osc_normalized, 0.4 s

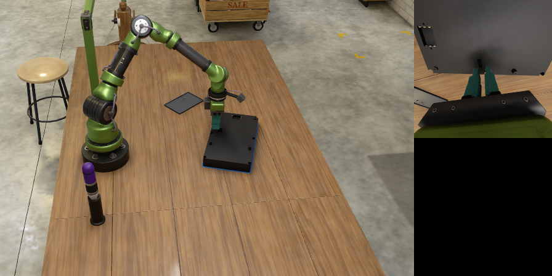R 415 60 836, 0 0 -100, -10 -99 0, 14. Camera 143 -1389 1902, 13 78 -61, 99 -14 3

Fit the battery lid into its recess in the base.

[0.097, 0.009, -0.108, 0.001, -0.007, 0.066, 0.70]
